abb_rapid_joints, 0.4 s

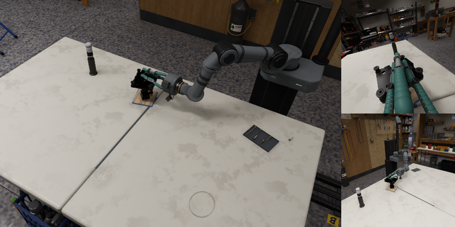R joints 21 21 68 89 -150 90 105, 472 -619 156, -10 -99 -3, -86 7 50, 24. Torso joints 678. Base. Camera 1524 28 1098, -64 -30 -71, -46 89 4
MoveAbsJ [20.9,21.4,68.4,89.4,-150.0,89.7,105.0], vmax, fine, tool0;
g_MoveTo 24.1;
Set_torso [677.8];
Set_base [0.0,0.0,0.0];

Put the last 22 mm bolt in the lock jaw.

MoveAbsJ [20.6,21.5,67.9,90.2,-149.9,90.1,105.1], vmax, fine, tool0;
g_MoveTo 24.4;
